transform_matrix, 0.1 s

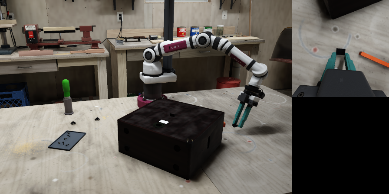R 419 275 45, 7 -36 -93, -98 -20 0, 23. Camera 1333 -389 553, -91 24 -34, 26 97 0
matrix: 0.190 -0.979 0.075 0.419 -0.909 -0.205 -0.363 0.275 0.371 0.001 -0.929 0.045; gripper: 0.023

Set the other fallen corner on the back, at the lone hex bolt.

matrix: 0.218 -0.975 0.052 0.416 -0.899 -0.221 -0.379 0.268 0.381 0.036 -0.924 0.083; gripper: 0.000
